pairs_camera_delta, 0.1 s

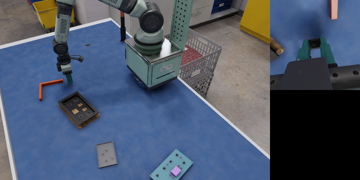R -375 -61 1222, 0 73 69, -35 -64 68, 25. Camera 1602, 0 -72 -69

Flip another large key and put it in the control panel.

position x=+17 y=+9 z=-37 rotation rx=+0.0 ry=-3.3 rz=-3.1 grip=-5
